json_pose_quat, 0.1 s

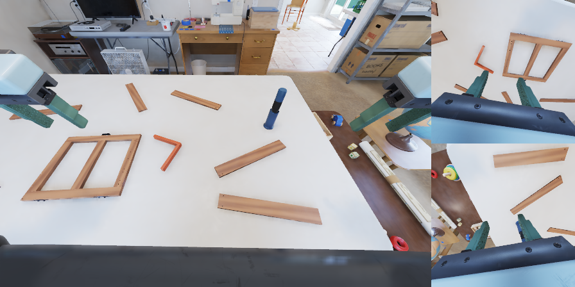R 416 -312 1049, 21 0 -98, 0 100 0, 62. L 416 308 1050, 21 0 -98, 0 100 0, 62. Base. Head 1 52. Camera 209 -1 1246, 62 1 -79, 1 -100 0
{"right": {"position": [0.416, -0.312, 1.049], "rotation": [0.104, 0.000, 0.995, 0.001], "gripper": 0.062}, "left": {"position": [0.416, 0.308, 1.050], "rotation": [0.105, 0.001, 0.994, 0.002], "gripper": 0.062}, "base": [0.000, 0.000, 0.000], "head": [0.015, 0.903]}

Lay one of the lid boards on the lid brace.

{"right": {"position": [0.415, -0.310, 1.050], "rotation": [0.105, 0.000, 0.995, 0.000]}, "left": {"position": [0.415, 0.310, 1.049], "rotation": [0.105, 0.001, 0.994, 0.001]}, "base": [0.003, -0.010, 0.000]}
